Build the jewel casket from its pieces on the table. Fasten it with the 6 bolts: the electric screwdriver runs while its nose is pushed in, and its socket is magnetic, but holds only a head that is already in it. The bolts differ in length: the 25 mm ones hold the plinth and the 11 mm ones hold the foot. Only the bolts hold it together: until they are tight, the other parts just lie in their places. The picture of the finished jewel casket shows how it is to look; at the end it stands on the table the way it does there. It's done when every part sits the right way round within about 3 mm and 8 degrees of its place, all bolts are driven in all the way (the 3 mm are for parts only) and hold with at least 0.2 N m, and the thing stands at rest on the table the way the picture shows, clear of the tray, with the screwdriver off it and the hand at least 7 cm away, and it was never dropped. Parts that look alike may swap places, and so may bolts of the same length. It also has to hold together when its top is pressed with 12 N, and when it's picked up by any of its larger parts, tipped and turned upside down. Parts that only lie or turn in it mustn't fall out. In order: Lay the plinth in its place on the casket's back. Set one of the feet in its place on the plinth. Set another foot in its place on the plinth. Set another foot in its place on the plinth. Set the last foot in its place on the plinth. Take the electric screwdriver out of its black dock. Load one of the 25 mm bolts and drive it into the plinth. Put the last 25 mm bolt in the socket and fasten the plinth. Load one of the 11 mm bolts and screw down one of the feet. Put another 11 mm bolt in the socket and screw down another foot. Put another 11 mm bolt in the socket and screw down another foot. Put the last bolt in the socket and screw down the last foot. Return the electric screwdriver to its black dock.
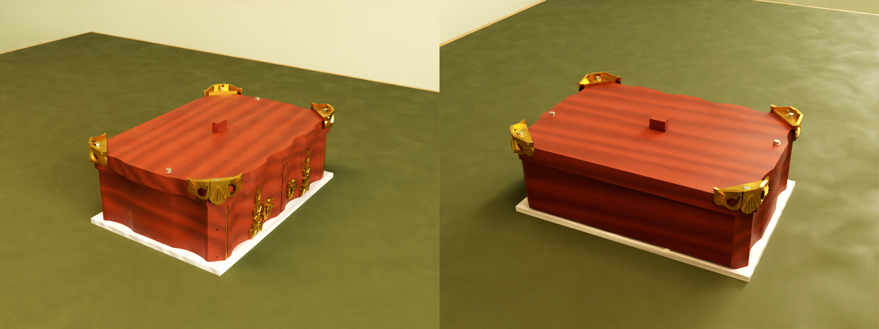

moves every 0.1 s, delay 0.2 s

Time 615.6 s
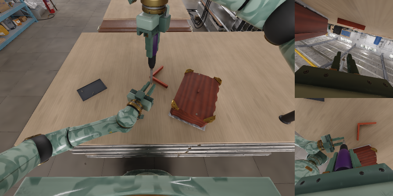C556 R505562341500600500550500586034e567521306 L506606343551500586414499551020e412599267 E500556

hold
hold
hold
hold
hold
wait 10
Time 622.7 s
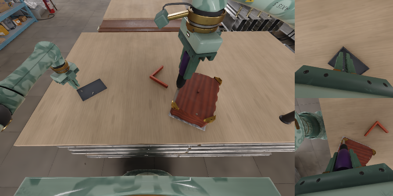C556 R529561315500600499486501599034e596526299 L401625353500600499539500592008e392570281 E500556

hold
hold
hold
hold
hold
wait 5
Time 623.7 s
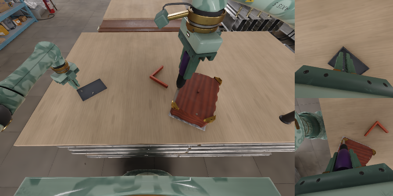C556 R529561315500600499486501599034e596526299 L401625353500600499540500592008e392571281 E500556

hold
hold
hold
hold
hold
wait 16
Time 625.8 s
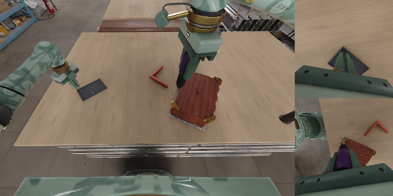C556 R529561315500600499486501599034e596526299 L401625353500600499540500592008e392571281 E500556

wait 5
R501499499
R502501499
R502502500
R503502500
R504503499
R503503498
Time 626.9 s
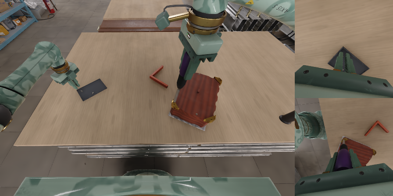C556 R529562315500600499486501599034e597527298 L401625353500600499540500592008e392571281 E500556

R502503499
R501504500 L500499499
R501504500
R500502500
R500500499
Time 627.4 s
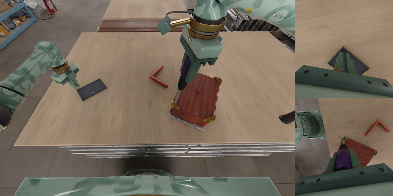C556 R531565315500600499486501599034e598529298 L402625353500600500540500592008e392571281 E500556

hold
R500500499
hold
R499500499
hold
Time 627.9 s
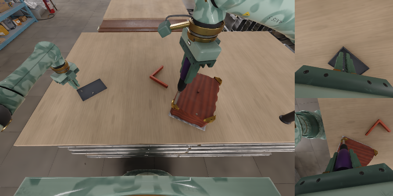C556 R531566315500600499486501599034e598530298 L401625353500600499540500592008e392571281 E500556

R500498499
hold
hold
R500499499
hold
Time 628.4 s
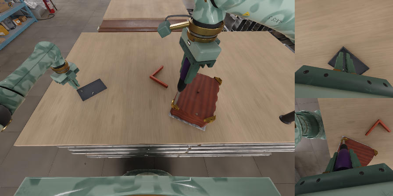C556 R531566315500600499486501599034e598530298 L402625353500600499540500592008e392571281 E500556

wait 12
R499499500
R499500500
R500500500
R500500500
R500500501
hold
R499500501
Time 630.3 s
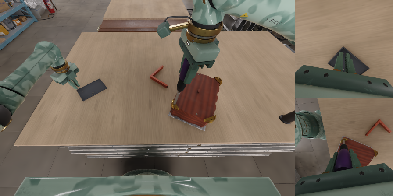C556 R530566315500600499486501599034e598530298 L401625353500600500540500592008e392571281 E500556

hold
R500500500
R500500499
R501500499
R501499498
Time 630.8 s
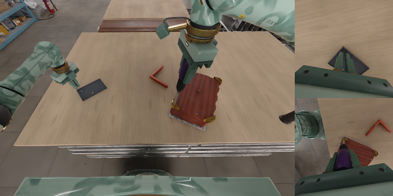C556 R530567316500600498486502599034e597531298 L402625353500600500540500592008e392571281 E500556

hold
R500500499
R500500499
hold
hold
hold
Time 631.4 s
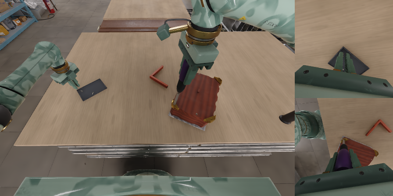C556 R530568315500600499486501599034e598531298 L401625353500600500540500592008e392571281 E500556

hold
Re506463492
hold
hold
hold
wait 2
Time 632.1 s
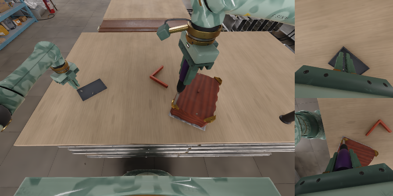C556 R530567315500600499485501599034e599521296 L402625353500600500540500592008e392571281 E500556

hold
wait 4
R500501500
R500502500
R500503499
hold
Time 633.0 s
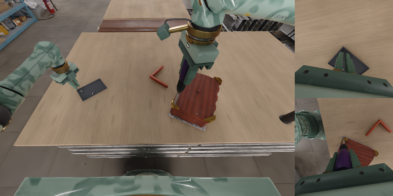C556 R530567315500600499486501599034e599522296 L401625353500600500540500592008e391570281 E500556

hold
R501502500
R501503500
hold
hold
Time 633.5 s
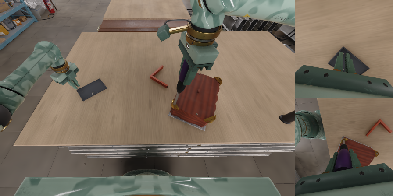C556 R530568315500600499486501599034e600522296 L402625353500600500540500592008e392571281 E500556

hold
R500503499
hold
hold
hold
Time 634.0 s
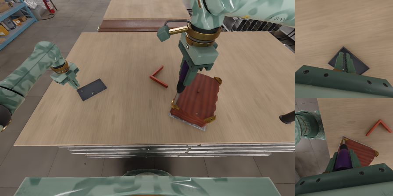C556 R530568315500600499486501599034e600522296 L402625353500600500540500592008e392571281 E500556

R500503500
hold
hold
hold
hold
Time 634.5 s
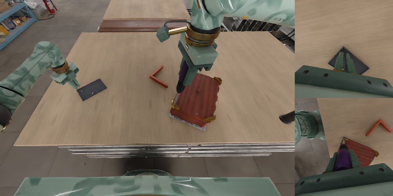C556 R530568315500600499486501599034e599522296 L402625353500600500540500592008e392571281 E500556

hold
R501503500
hold
R500503499
hold
